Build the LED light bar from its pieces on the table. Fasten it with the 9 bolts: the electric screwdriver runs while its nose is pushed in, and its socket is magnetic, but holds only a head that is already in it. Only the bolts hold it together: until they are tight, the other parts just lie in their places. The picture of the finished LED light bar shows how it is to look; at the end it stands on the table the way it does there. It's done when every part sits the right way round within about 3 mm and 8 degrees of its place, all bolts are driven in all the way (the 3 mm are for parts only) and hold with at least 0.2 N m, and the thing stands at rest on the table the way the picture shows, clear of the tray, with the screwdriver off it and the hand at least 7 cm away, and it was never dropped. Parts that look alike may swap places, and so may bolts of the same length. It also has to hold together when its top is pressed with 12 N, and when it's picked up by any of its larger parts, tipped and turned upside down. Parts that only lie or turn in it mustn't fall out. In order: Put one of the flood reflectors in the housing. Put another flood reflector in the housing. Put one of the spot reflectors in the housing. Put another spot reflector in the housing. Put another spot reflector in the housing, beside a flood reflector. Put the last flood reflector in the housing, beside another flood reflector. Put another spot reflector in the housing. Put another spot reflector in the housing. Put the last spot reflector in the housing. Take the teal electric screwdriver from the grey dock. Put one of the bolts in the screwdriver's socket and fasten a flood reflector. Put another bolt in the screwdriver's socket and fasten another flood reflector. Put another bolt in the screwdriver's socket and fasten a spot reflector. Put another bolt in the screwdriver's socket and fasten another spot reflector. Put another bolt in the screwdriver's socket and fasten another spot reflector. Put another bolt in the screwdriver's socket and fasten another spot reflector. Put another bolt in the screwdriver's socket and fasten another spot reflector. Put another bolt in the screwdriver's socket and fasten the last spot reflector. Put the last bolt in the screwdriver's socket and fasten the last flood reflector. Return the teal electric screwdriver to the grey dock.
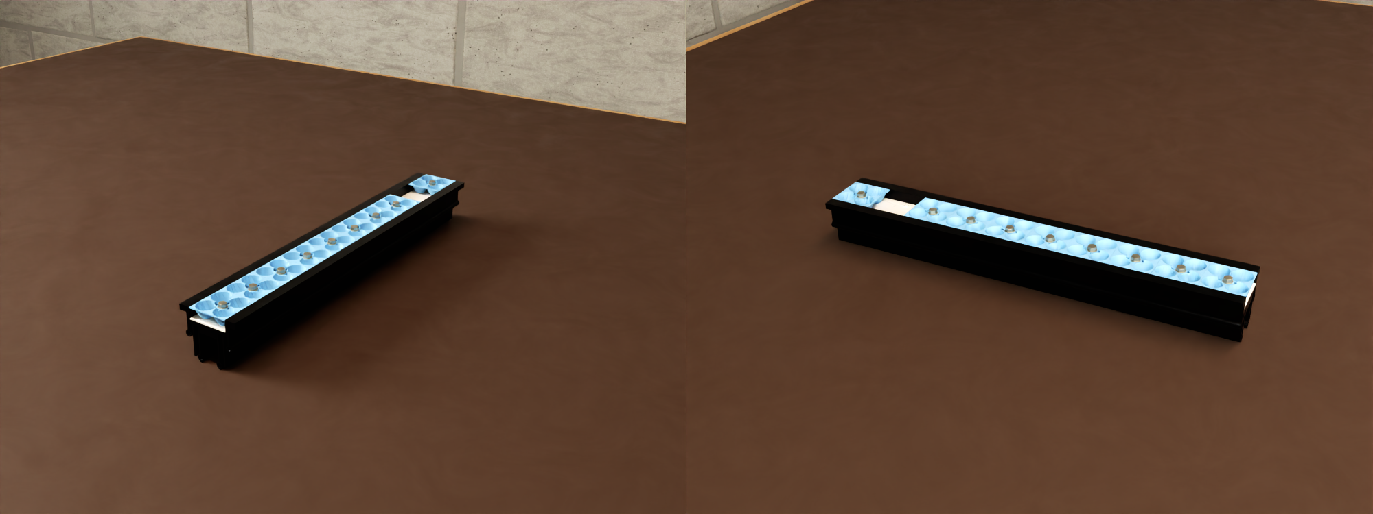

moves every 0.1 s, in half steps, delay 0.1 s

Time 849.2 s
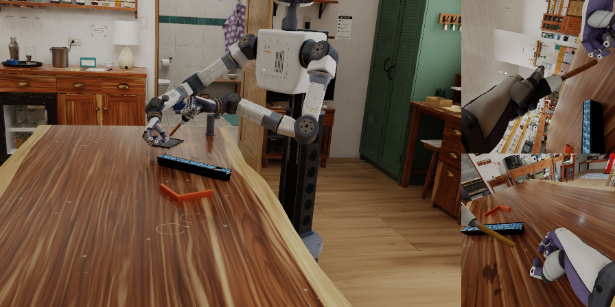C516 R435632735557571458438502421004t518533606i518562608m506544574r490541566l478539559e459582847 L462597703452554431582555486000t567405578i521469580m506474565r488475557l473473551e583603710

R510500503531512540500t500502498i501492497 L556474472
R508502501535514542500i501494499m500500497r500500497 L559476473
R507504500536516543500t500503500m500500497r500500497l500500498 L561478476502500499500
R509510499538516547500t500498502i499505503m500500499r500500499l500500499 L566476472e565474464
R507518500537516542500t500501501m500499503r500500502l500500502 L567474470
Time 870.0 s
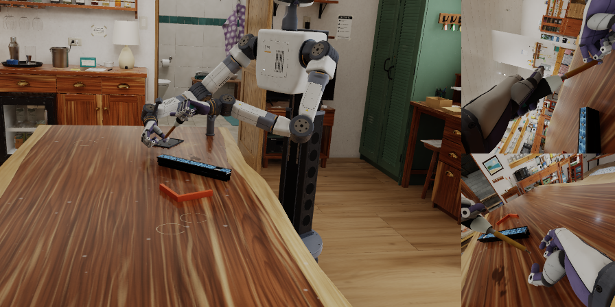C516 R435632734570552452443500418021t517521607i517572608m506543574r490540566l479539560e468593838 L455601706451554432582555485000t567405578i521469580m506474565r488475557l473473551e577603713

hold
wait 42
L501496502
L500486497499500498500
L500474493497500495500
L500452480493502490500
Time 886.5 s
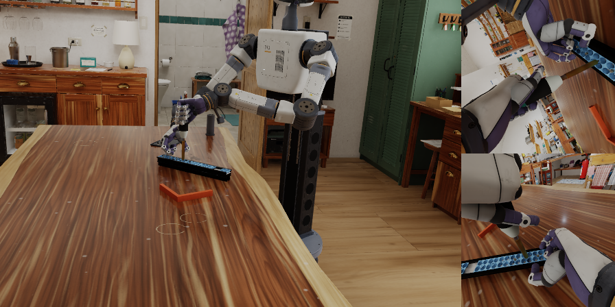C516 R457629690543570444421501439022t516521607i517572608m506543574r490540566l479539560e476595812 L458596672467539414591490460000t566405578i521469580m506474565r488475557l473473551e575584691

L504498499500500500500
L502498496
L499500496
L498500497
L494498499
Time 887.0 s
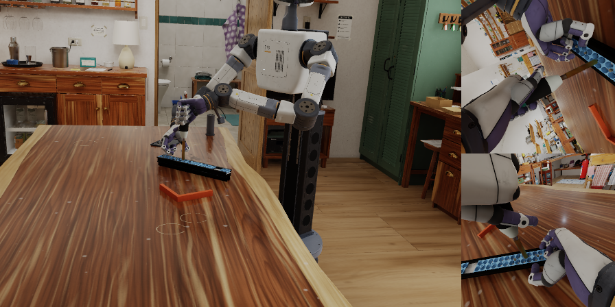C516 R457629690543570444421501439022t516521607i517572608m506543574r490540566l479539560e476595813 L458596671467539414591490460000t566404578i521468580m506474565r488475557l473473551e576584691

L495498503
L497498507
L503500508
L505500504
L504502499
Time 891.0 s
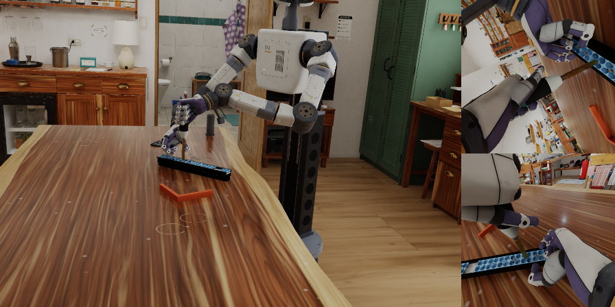C516 R457629690543570444421501439022t516521607i517572608m506543574r490540566l479539560e475594813 L458596671467539414591490460000t566404578i521468580m506474565r488475557l473473551e575588695

L502498499
L499498496
L497498495
L495498496
L496498501
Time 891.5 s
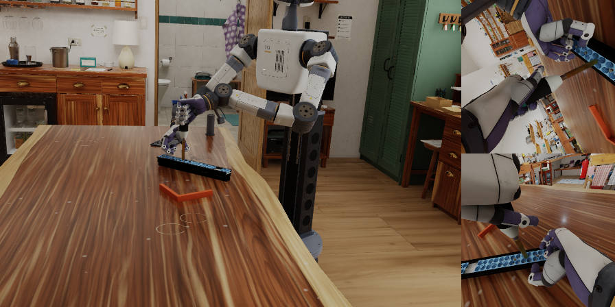C516 R457629690543570444420501439022t516521607i517572608m506543574r490540566l479539560e475594813 L458596671467539414591490461000t566404578i521468580m506474565r488475557l473473551e575588695

L499498506
L503498508
L503498505
L506500501
L502500499
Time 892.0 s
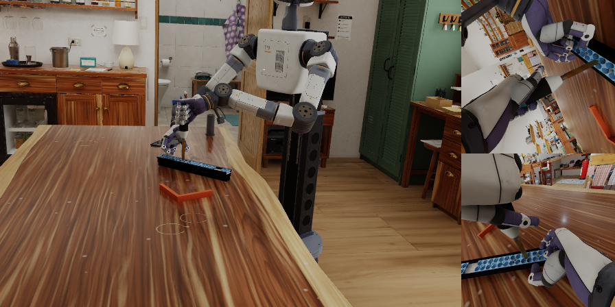C516 R457629690543571444421501439022t516521607i517572608m506543574r490540566l479539560e475594813 L458596672467539414591490460000t566404578i521468580m506474565r488475557l473473551e575588695

L499502498
hold
hold
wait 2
Le500510510
hold
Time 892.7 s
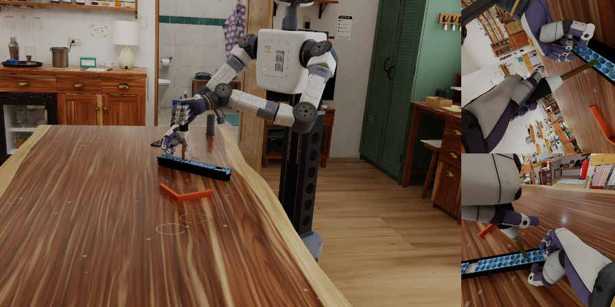C516 R457629690543571444421501439022t516521607i517572608m506543574r490540566l479539560e475594813 L458596671467539414591490460000t566404578i521468580m506474565r488475557l473473551e575588695

hold
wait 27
L499502498
L499504498
L499506498
hold
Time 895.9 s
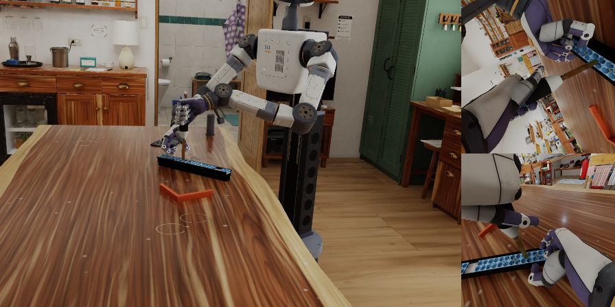C516 R457629690543570444421501439022t516521607i517572608m506543574r490540566l479539560e475594813 L458596671467539414591490460000t566404578i521468580m506474565r488475557l473473551e575589696

L499506498
L499506498
L499506498
L499506498
hold
L499506498
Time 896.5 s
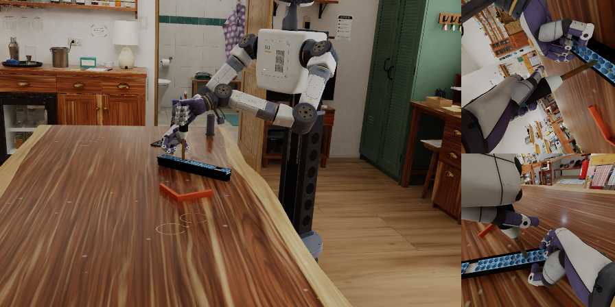C516 R457629690543570444421501439022t516521607i517572608m506543574r490540566l479539560e475594813 L458597671467540414591490460000t566404578i521468580m506474565r488475557l473473551e575589696

hold
L499508498
hold
hold
hold
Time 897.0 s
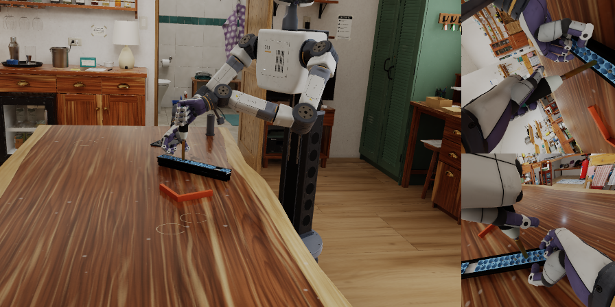C516 R457629690543570444421501439022t516521607i517572608m506543574r490540566l479539560e475594813 L458597671467540414591490460000t566404578i521469580m506474564r488475557l473473551e574589696

hold
hold
hold
L500508500
hold
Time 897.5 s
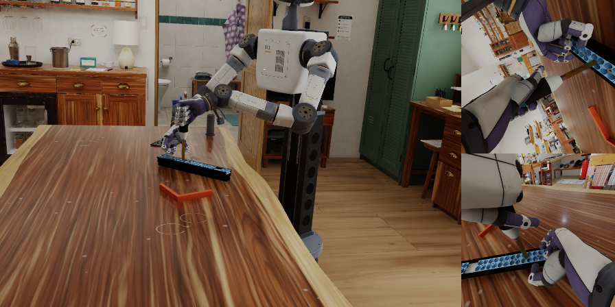C516 R457629690543570444421501439022t516521607i517572608m506543574r490540566l479539560e475594813 L458597671467540414591490460000t566404578i521469580m506474564r488475557l473473551e575589696

hold
L499506498
hold
L499508498
hold
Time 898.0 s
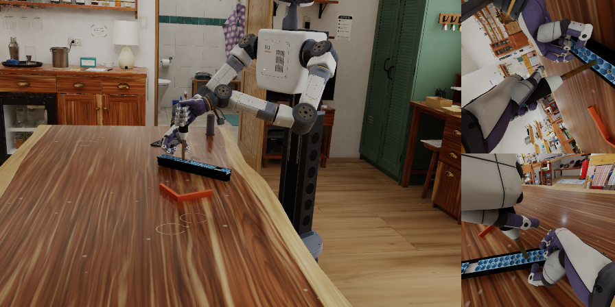C516 R457629690543570444421501439022t516521607i517572608m506543574r490540566l479539560e475594813 L458597671467540414591490460000t566404578i521469580m506474564r488475557l473473551e575589696

hold
hold
hold
hold
hold
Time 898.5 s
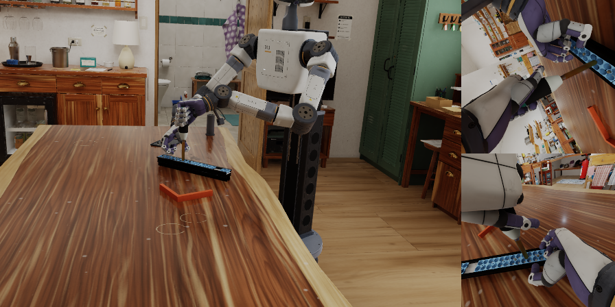C516 R457629690543570444421501439022t516521607i517572608m506543574r490540566l479539560e475594813 L458598671467540414591490460000t566404578i521469580m506474564r488475556l473473551e575589696

hold
L499508498
hold
hold
hold
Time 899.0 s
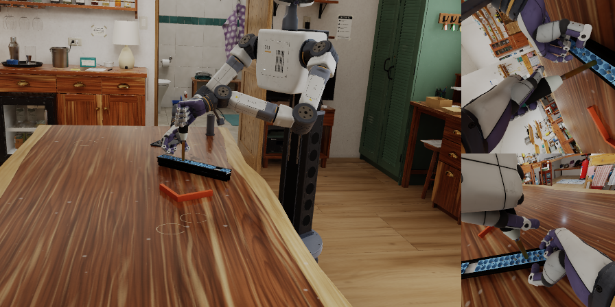C516 R457629690543570444421501439022t516521607i517572608m506543574r490540566l479539560e475594813 L457598671467540414591490460000t566404578i521469580m506474564r488475556l473473551e575589696

hold
hold
L500508500
hold
hold
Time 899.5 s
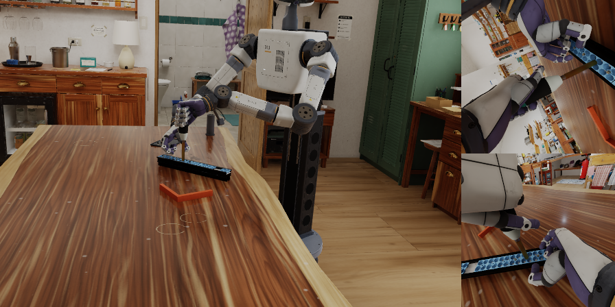C516 R457629690543570444421501439022t516521607i517572608m506543574r490540566l479539560e475594813 L458598671467540414591490460000t566404578i521469580m506474564r488475556l473473551e575589696

L499506498i500500495r500498496l501500499
hold
hold
hold
hold
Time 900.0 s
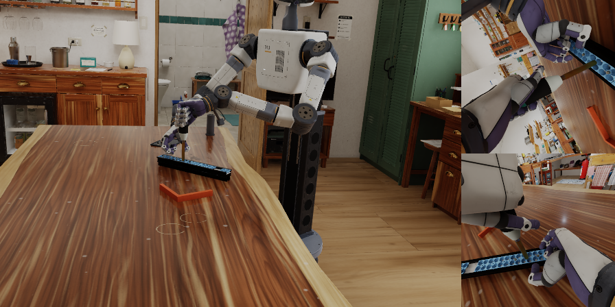C516 R458629690543570444421501439022t516521607i517572608m506543574r490540566l479539560e475594813 L458598671467540414591490460000t566404578i521469580m506474564r488475556l473473551e575589696

hold
Le501520522
hold
hold
hold
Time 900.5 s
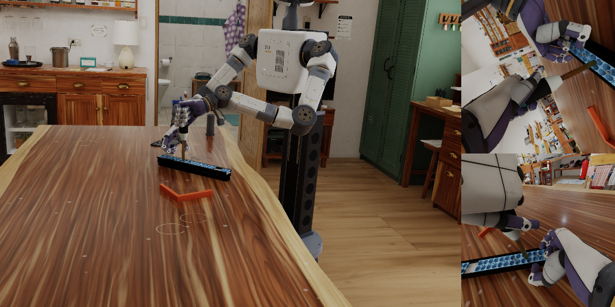C516 R457629690543570444421501439022t516521607i517572608m506543574r490540566l479539560e475594813 L458598671467540414591490460000t566404578i521468580m506474564r488475556l473473551e574591699

hold
hold
hold
hold
hold
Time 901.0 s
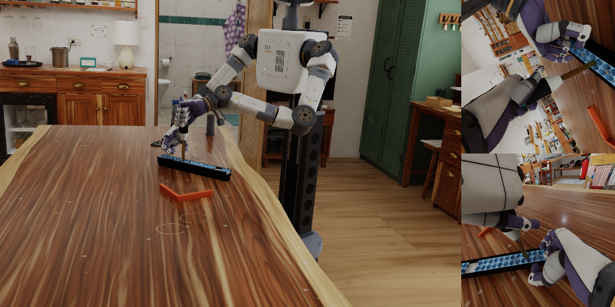C516 R457629690543570444421501439022t516521607i517572608m506543574r490540566l479539560e475594813 L458598671467540414591490460000t566404578i521468580m506474564r488475556l473473551e574591699

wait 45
R497500500 L500504500
R494500502 L500500500
R492498506 L503496498501500504500
R492496506 L514498492505500511500
R495494506 L523502488508500519500
R493494507 L528506485512500523500
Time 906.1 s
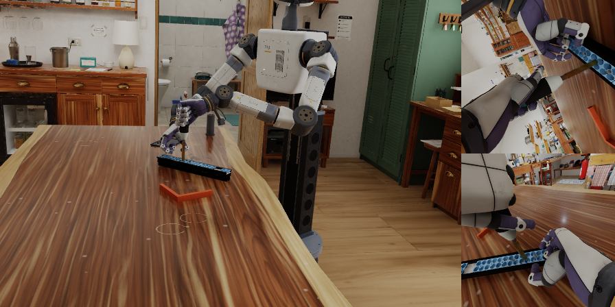C516 R456629691543570444420501439022t516521607i517572608m506543574r490540566l479539560e474594814 L459597671466540415591493460000t566404578i521468580m506474564r488475556l473473551e576592698

R490494510 L532508482512500523500
R487492512 L529508482513500522500
R485490513 L527510483512500521500
R483488514 L526512484511500522500
R483486514 L527514486512500523500
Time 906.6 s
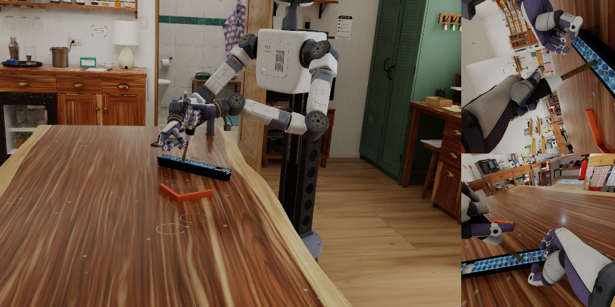C516 R453627693543571444420501439022t516521607i517572608m506543574r490540566l479539560e472593816 L466599667458542420591515461000t566404578i521468580m506474564r488475556l473473551e588597700

R483488514 L524516485512500523500
R485490513 L520514486511500519500
R487492512 L513504494505500511500
R485492510 L506494498
R489494508 L503484500
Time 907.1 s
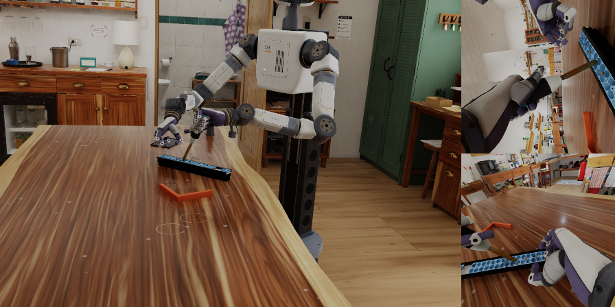C516 R450623697543571444420501439022t516521607i517572608m506543574r490540566l479539560e470592819 L471601663451542424586534463000t566404578i521468580m506474564r488475556l473473551e596601704

R492494506 L503472500l500499498
R495496506 L504458499
R495496506 L504452499
R496498505 L503456500
L501468502
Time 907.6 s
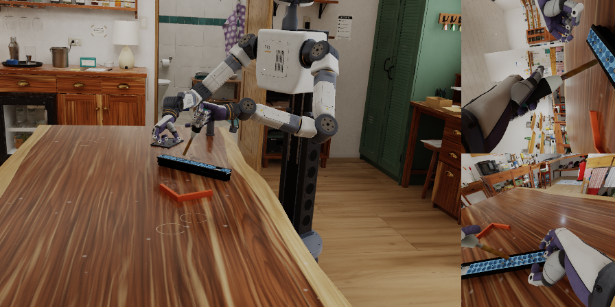C516 R447622699543570444421501439022t516521607i517572608m506543574r490540566l479539560e469591821 L472594663451541423586534463000t566404578i521468580m506474564r488475556l473473551e596599701

L501482502
R500500500
hold
L500498500
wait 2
B500500503
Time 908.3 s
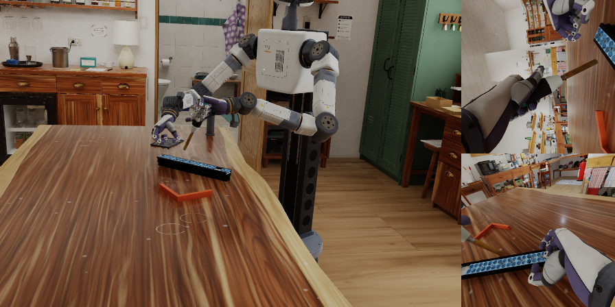C516 R447622699544570444421501439022t516521607i517572608m506543574r490540566l479539560e468591821 L472590663451541423586534463000t566404578i521468580m506474564r488475556l473473551e596597699

L500498500503500500500 B499498513
B497495528
B495492545
B493490558
B492488567
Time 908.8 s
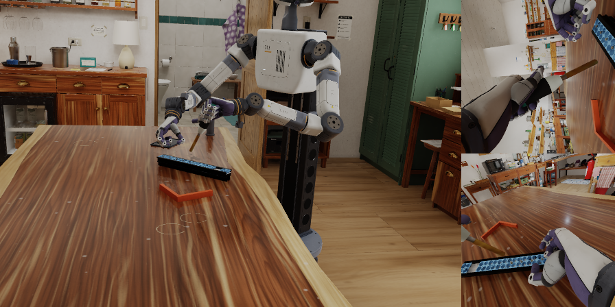C516 R457622689549570448427501432022t516521607i517572608m506543574r490540566l479539560e467591811 L486590657458541419589534471000t566404578i521468580m506474564r488475556l473473551e608597706

B491488570
B490489569
B491491563
B493493552
B495495538
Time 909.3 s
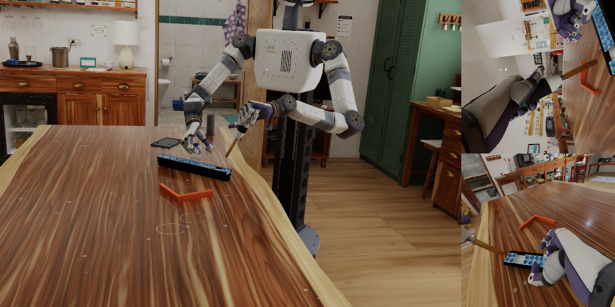C516 R486622673559570460444501417022t516521607i517572608m506543574r490540566l479539560e468591796 L521590647477541412593534491000t566404578i521468580m506474564r488475556l473473551e627597720

B497497522
hold
hold
hold
hold
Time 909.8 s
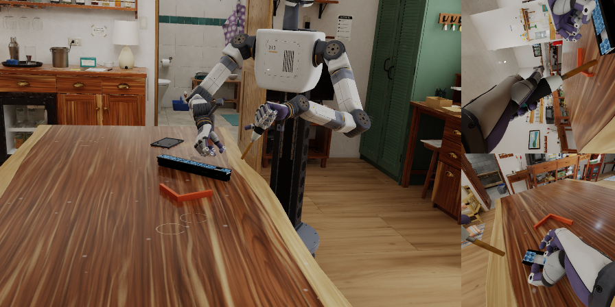C516 R496622669562571465450501414022t516521607i517572608m506543574r490540566l479539560e470591790 L533590646483541410594534498000t566404578i521468580m506474564r488475556l473473551e634597726

hold
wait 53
Rt501505500i501495500
R493500510500492503500t501512500i501488500 L500494503
R485500523499482506500 L498490504
R467500543498466511500i500495500 L496480505501500502500
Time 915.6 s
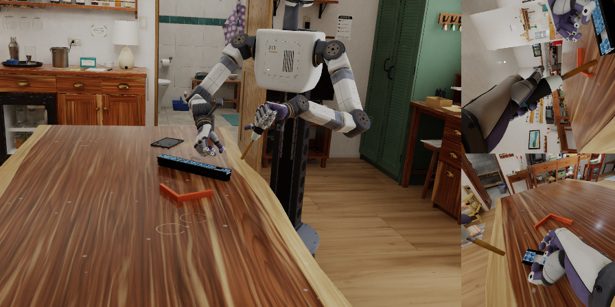C516 R496622669562571466451500413015t517526607i517568608m506543574r490540566l479539560e469591790 L533590646484541410594534499000t566404578i521468580m506474564r488475556l473473551e634597726

R454498562499450516500t500501500 L494472509
R443496575498440518500t500495499i501497499m500500499r500500499l500500499 L493462515504498502500
R443496582497434520500t500498498i501493498m500500497r500500497l500500497 L491454519504498502500
R444492584496430518500t500502497i501491497 L489450523505498504500
R446490583497430520500m500500497r500500497l501500497 L490452527505498504500
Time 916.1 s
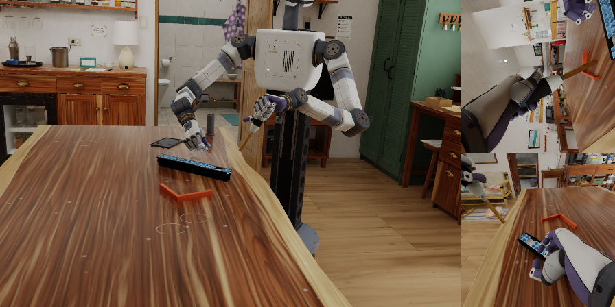C516 R485622686560579491492494400007t517530606i518560607m506543573r490540565l479539559e457583797 L532582648484542411593536500000t566404578i521468580m506474564r488475556l473473551e632596724

R446490583497430520500t501504499m500500497r500500497l501501498 L488460531505496504500
R446490583497432520500t500500502i499505502m500500502r500500502l500500502 L484468536505496507500
R445494585497432520500t500501502m500499503r500501503 L480478541506496508500
R442496588496430518500l500499504 L479488547507496507500
R443498589492430516500m500500502r500500502l500500502 L476496549507496507500
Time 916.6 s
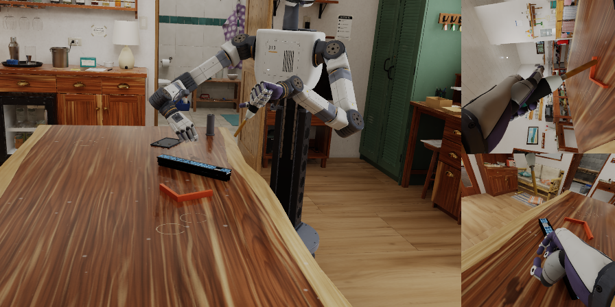C516 R470621708542589519551494414001t518534606i518558607m506543572r490540564l479539558e451576798 L528573657484545412591540504000t566404578i521468580m506474564r488475556l473473551e626598725

R446498590490432514500 L470496551506496508500
R449500590488432511500m500501501 L471496553506496508500
R449502593484432509500m500501501 L475494555509496509500
R446502593482432506500 L478498555509496509500
R440500592482432506500e475478537 L475502555507496507500e469518532
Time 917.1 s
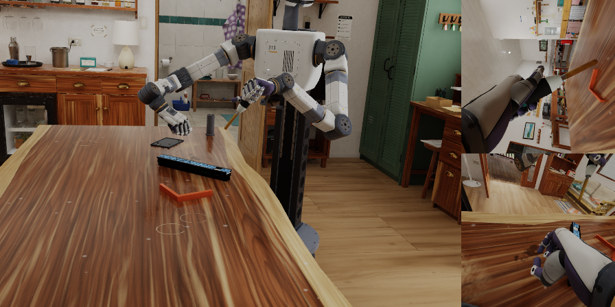C516 R455621731516595525591495459002t518535606i518560608m506543574r491540566l479539560e446572803 L521572670483548414588546509000t566404578i521468580m506474564r488475556l473473550e616604732

R439498590483432504500 L474504550506496508500e480510517
R441498589483432504500 L477508543506496508500e489502505
R445506585482436503500e479476547 L481512536506496505500e496500501
R446514580484440502500e479470549 L483518534506496505500e499498498
R452526571487448499500 L486524532503498505500e507500500
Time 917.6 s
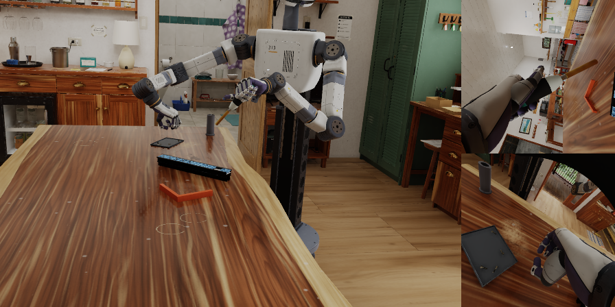C516 R439621754501599512598497518002t518535606i518560608m506543574r491540566l479539560e440566815 L515574682483552416585551515000t566404578i521468580m506474564r488475556l473473550e612606737

R460538561489454498500 L490534527503498505500
R468550552490462497500 L493536522e508512521
R471556545490466497500 L494536519504498502500e511508512
R478552535495476496500 L496528515502498503500e513502501
R485542523497484500500 L495522513e509500499
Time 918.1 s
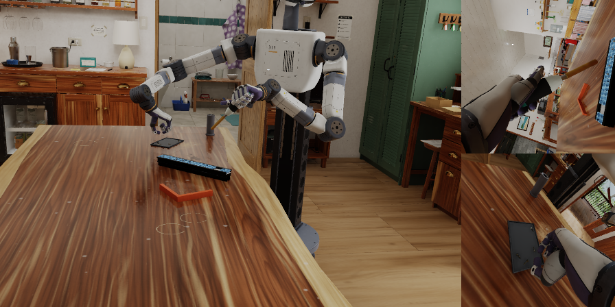C516 R429632768500600501584499555002t518535606i518560608m506543574r491540566l479539560e438564823 L512583688483553417582554517000t566404578i521468580m506474564r488475556l473473550e614608740

R493530510 L497514510
R496516505 L497506507503500500500
R498506501500500500500
R500502500 L498500501
L500500500
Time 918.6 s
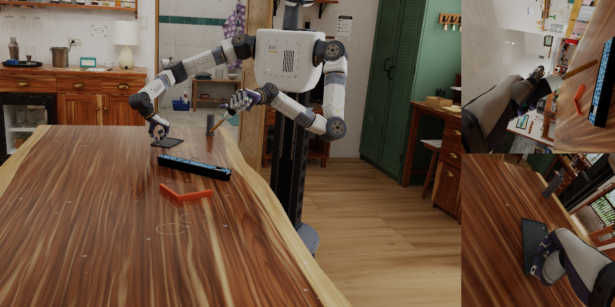C516 R427639772501600500580500560002t518535606i518560608m506543574r491540566l479539560e439566823 L511586691483553417582555518000t566404578i521468580m506474564r488475556l473473550e615608740

hold
hold
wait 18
R500502503500498500500
R498504504500496500500
R496506505500494500500
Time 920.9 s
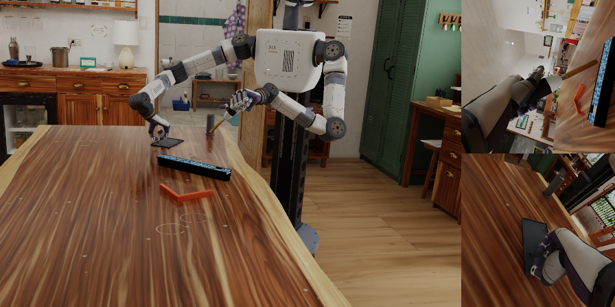C516 R427639772501600500579500561002t518535606i518560608m506543574r491540566l479539560e439566823 L511587690483553417582555518000t566404578i521468580m506474564r488475556l473473550e615608740

R495508503500494500500
R495506503500494500500
R495504503500496500500
R497506502
R498508501500498500500
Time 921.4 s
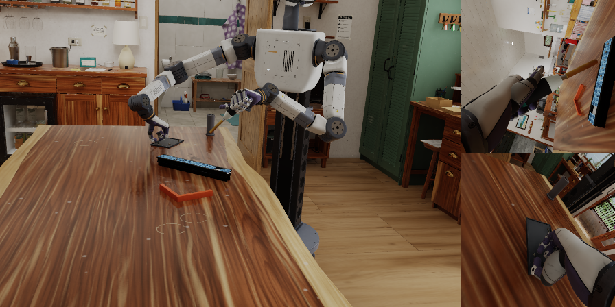C516 R426641773501600500576500565002t518535606i518560608m506543574r491540566l479539560e439567822 L511587690483553417582555518000t566404578i521468580m506474564r488475556l473473550e615608740

R500510500
R500510500
R500510500
R500510500
R500510500
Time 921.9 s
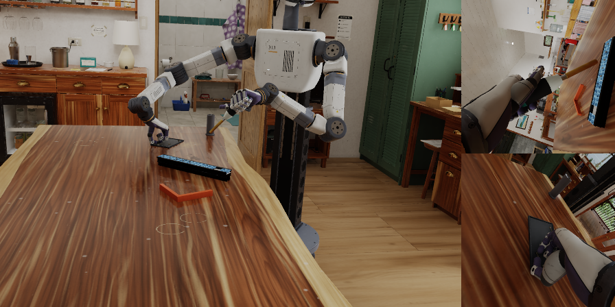C516 R425643773501600500576500565002t518535606i518560607m506543574r491540566l479539560e440568821 L511587690483553417582555518000t566404578i521468580m506474564r488475556l473473550e615608740

R500500500i500500501
hold
hold
R500500500
hold
hold
